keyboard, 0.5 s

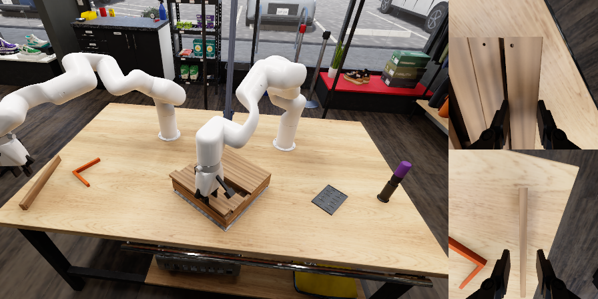R -790 674 679, 0 100 -1, -100 0 -8, 36. L -37 674 569, 0 100 0, -65 0 -76, 37. Camera 807, 2 63 78, 100 -3 0

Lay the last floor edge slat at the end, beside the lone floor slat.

L> d4 f14 w6 x37
